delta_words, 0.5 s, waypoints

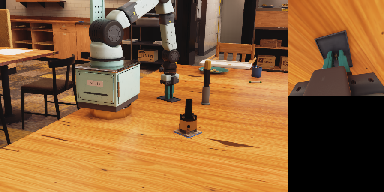R 143 478 1729, 0 100 0, -78 0 -63, 17. Camera 498, 0 27 96, 100 -1 0

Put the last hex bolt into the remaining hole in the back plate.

R right 4 up 20 near 4 tipaway 7 tipleft 5 open 3
